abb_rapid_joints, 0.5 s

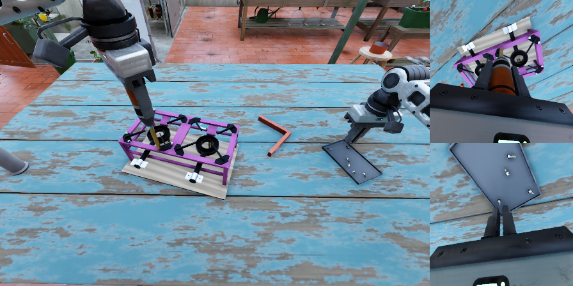R joints 50 54 -43 69 64 -93 5, 491 -445 39, 0 -1 -100, 0 100 -1, 7. L joints 99 41 -81 109 101 -102 19, 400 146 241, 0 0 -100, 77 64 0, 34. Torso joints 354. Base. Head 0 50. Camera 117 0 463, 64 0 -76, 0 -100 0
T_ROB_R: MoveAbsJ [50.2,53.5,-43.1,69.2,64.3,-93.4,5.2], vmax, fine, tool0;
T_ROB_R: g_MoveTo 7.2;
T_ROB_L: MoveAbsJ [98.8,41.1,-80.9,109.1,101.1,-101.9,19.4], vmax, fine, tool0;
T_ROB_L: g_MoveTo 34.2;
Set_torso [354.4];
Set_base [0.0,0.0,0.0];
Set_head [-0.1,49.9];

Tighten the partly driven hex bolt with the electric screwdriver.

T_ROB_R: MoveAbsJ [50.3,53.5,-43.1,69.1,64.3,-93.4,5.2], vmax, fine, tool0;
T_ROB_R: g_MoveTo 8.6;
T_ROB_L: MoveAbsJ [98.3,41.2,-81.2,109.3,100.7,-101.4,19.3], vmax, fine, tool0;
T_ROB_L: g_MoveTo 24.3;
Set_base [-0.1,0.0,0.0];
